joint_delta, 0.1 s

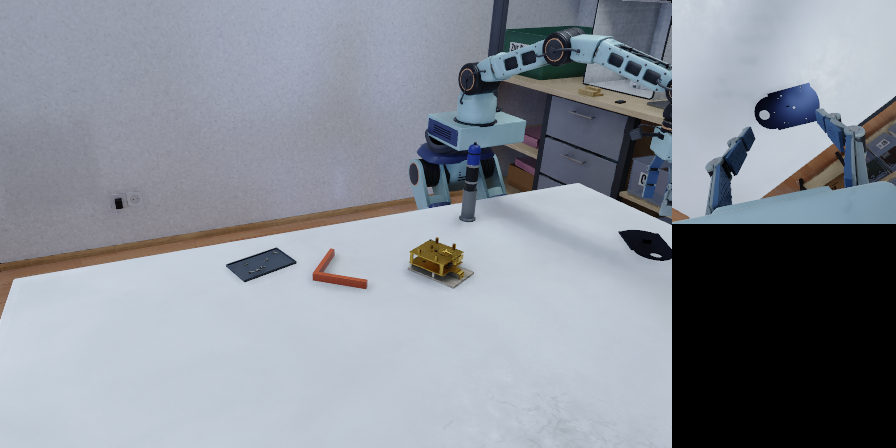R joints -5 62 7 43 -7 75 -50, 705 90 128, 0 0 -100, -87 49 0, 104. Torso joints 314. Base. Camera 1581 -1108 663, -85 32 -43, 36 93 -1

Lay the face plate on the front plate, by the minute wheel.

R501500500500500500499500 B500512500
